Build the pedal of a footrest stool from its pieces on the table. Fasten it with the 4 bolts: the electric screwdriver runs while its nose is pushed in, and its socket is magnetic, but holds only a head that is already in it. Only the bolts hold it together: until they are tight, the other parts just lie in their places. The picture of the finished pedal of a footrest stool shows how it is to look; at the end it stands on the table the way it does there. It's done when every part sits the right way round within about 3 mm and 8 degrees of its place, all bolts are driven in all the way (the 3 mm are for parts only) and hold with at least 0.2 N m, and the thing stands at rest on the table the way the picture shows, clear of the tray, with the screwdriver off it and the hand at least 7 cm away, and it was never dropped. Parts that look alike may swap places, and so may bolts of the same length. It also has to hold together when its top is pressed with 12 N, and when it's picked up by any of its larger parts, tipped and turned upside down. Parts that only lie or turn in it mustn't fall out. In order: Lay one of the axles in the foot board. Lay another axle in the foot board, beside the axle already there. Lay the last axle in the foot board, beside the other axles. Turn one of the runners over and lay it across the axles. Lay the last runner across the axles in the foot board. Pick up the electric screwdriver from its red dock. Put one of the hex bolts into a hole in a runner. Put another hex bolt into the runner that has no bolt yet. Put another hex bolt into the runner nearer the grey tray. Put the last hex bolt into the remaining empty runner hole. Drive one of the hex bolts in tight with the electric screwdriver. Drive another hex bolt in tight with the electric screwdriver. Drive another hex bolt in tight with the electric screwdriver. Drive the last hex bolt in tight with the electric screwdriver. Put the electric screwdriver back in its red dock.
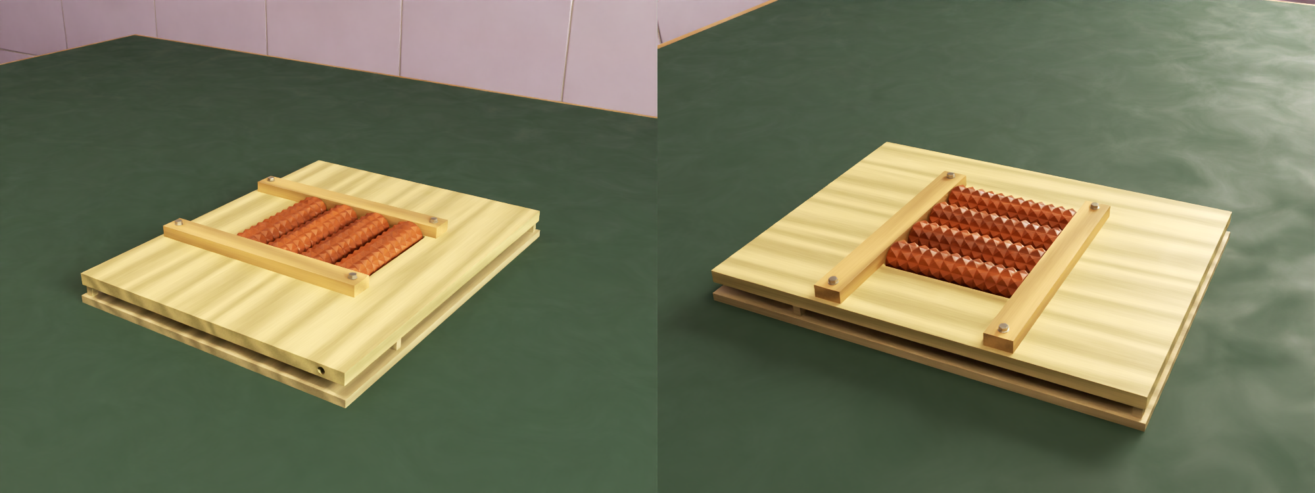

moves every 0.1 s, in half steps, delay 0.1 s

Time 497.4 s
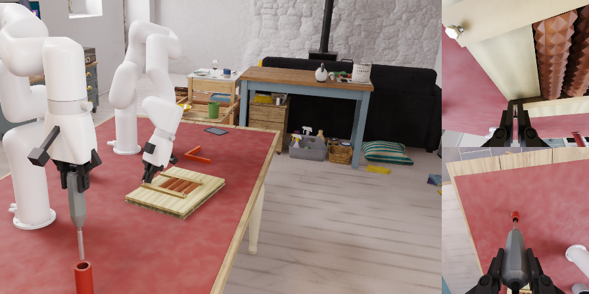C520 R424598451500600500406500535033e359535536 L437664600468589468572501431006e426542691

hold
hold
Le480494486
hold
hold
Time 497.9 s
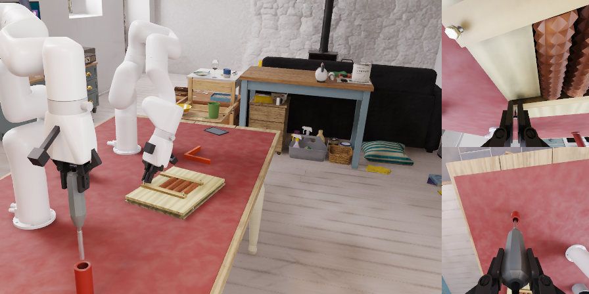C520 R424598451500600500406500535033e359535536 L437664600468589467572501431006e424541690

hold
hold
hold
hold
hold
hold
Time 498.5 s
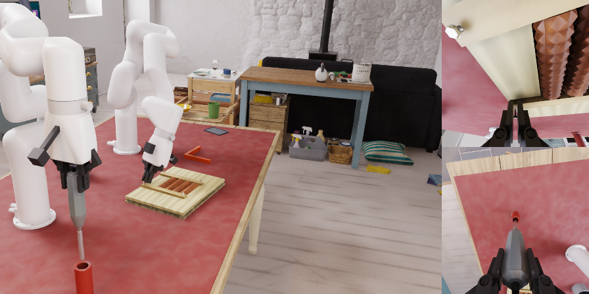C520 R424598451500600500406500535033e359535536 L437664600468589468572501431006e424541690

hold
hold
hold
hold
hold
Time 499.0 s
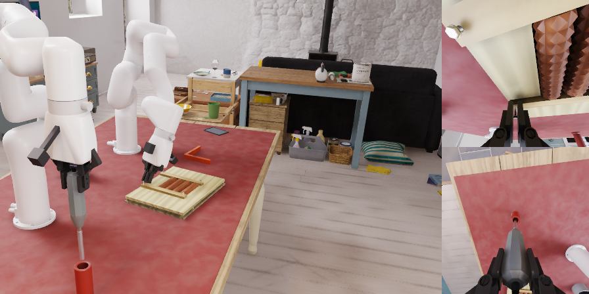C520 R424598451500600500406500535033e359535536 L437664600468589468572501431006e424541690

hold
hold
hold
hold
hold
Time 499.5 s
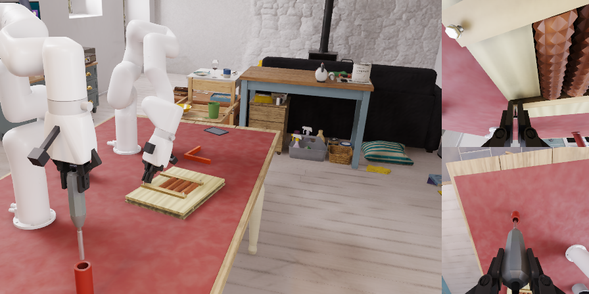C520 R424598451500600500406500535033e359535536 L437664600468589468572501431006e424541690

hold
hold
hold
hold
hold
